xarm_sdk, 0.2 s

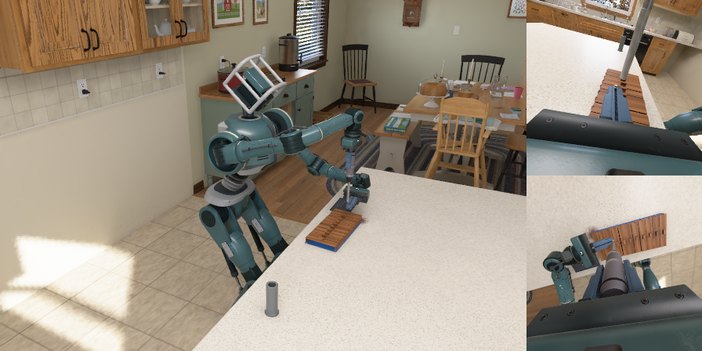R 493 46 302, 0 0 -100, -6 -100 0, 33. L 500 59 99, 3 -98 -19, -100 -3 0, 2. Base. Camera 1035 -1652 985, -45 80 -39, 87 49 0
right.set_servo_cartesian([493.4, 45.8, 301.7, 179.9, 0.0, -3.4])
right.set_gripper_position(252)
left.set_servo_cartesian([500.3, 58.7, 98.7, -179.9, -78.9, -88.5])
left.set_gripper_position(14)
base.move(0.0, 0.0, 0.0)

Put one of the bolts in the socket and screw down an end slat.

right.set_servo_cartesian([493.3, 45.8, 302.7, 179.9, 0.0, -3.4])
right.set_gripper_position(1)
left.set_servo_cartesian([500.9, 56.5, 98.8, -180.6, -78.9, -87.8])
left.set_gripper_position(3)
base.move(0.0, -0.2, 0.0)
